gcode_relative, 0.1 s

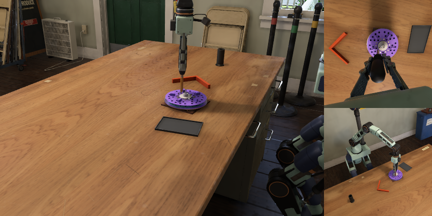R 573 244 156, 1 0 -100, -43 91 0, 32. Base. Camera 110 1312 509, 42 -81 -42, -89 -46 1

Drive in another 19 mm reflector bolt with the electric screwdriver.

G91 G1 X0.0 Y0.0 Z-0.3 A0.0 B0.0 C0.0 S0.0
